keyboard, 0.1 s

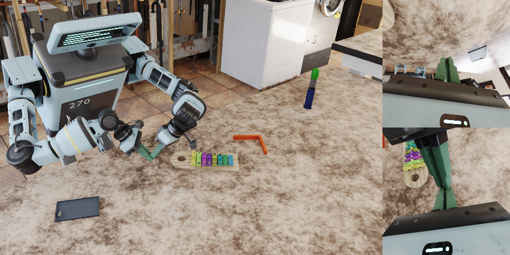R -134 795 1072, 67 74 -2, -3 -1 -100, 4. L -113 780 1072, -56 83 2, -44 -27 -86, 7. Base. Camera 915, 1 53 85, 100 -3 0

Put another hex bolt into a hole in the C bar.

R> z15 L> x7
